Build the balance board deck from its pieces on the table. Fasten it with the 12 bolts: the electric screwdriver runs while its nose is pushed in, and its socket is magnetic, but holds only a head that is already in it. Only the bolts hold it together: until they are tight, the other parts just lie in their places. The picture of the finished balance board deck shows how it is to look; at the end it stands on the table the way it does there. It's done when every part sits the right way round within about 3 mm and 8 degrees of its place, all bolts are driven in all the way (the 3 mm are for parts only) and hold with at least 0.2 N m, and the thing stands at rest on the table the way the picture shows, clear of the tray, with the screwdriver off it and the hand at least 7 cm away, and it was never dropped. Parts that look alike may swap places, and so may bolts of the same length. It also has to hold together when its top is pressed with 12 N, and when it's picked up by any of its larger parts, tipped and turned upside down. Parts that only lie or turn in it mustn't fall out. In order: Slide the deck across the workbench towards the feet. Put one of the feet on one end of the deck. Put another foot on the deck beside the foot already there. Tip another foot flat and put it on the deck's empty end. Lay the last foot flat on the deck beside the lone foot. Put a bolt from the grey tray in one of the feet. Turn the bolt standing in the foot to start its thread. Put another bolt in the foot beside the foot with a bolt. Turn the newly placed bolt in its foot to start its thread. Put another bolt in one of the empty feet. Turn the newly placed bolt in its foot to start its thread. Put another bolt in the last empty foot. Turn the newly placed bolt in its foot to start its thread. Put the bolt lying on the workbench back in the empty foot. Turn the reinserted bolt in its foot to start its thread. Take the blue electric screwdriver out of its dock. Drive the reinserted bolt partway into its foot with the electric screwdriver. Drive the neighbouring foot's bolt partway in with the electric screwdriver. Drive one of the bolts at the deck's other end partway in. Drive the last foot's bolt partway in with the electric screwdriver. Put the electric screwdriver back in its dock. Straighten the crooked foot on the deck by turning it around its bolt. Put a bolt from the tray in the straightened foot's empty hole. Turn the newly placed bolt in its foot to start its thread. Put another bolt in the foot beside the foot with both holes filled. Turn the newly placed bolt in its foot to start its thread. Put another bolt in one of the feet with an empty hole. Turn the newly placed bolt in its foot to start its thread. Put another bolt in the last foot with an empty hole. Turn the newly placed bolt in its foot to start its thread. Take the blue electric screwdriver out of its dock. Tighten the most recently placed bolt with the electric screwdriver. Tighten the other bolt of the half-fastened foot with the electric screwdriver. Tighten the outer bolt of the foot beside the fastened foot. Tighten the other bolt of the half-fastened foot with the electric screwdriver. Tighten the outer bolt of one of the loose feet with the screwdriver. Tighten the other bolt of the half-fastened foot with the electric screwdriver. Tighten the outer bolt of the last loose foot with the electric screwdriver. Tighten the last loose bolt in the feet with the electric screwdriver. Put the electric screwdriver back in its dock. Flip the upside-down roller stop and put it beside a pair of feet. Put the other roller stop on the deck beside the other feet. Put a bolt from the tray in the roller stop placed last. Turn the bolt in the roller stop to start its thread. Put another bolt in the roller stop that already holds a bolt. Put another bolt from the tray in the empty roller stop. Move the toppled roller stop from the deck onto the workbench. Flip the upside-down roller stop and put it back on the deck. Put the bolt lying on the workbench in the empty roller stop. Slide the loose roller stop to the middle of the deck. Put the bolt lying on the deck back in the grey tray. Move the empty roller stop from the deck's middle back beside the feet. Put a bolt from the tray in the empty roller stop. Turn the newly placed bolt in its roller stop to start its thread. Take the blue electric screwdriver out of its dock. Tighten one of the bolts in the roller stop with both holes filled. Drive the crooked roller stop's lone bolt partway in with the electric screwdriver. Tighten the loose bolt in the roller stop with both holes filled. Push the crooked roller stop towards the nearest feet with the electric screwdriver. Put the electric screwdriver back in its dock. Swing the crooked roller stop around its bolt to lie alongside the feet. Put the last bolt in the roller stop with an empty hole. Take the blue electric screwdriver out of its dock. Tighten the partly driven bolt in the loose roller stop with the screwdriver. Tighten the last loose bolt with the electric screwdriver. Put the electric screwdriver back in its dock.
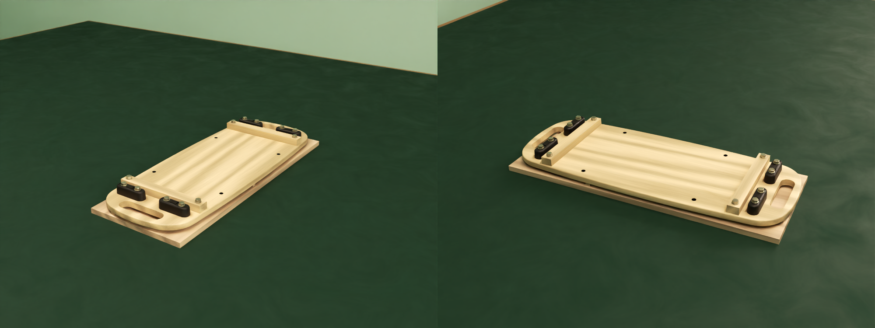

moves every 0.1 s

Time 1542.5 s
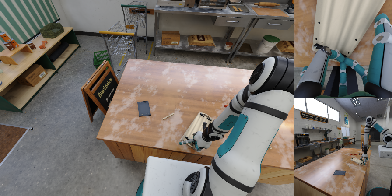C551 R583716325492599507523509403001t500493631i605466635m506507632r495507632l394465635e581552308

R500500499496552504500
R500500499496552504500
R500499499495552504500
R500499499495551504500
R500499500496553504500
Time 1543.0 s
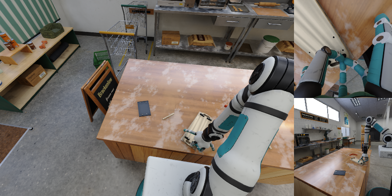C551 R583716325492599507433500426001t500493631i605466635m506507632r495507632l394465635e581552308

R500500499496551503500
R500499499497533502500
R500499499499510501500m500501500
R501498499501483499500t500499500r500501500
R501497499503461497500t500498500m501501500r499501500
